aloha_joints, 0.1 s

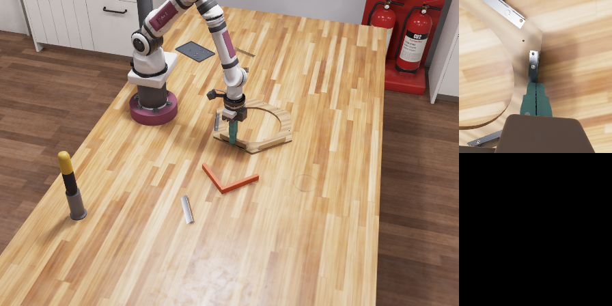R joints 19 36 121 -7 28 -7, 321 -109 30, 0 0 -100, -32 -95 0, 0. Camera 603 -1361 1107, -17 73 -66, 97 25 2
[0.330, 0.620, 2.104, -0.118, 0.486, -0.130, 0.00]

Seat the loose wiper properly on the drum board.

[0.330, 0.623, 2.104, -0.117, 0.482, -0.129, 0.00]
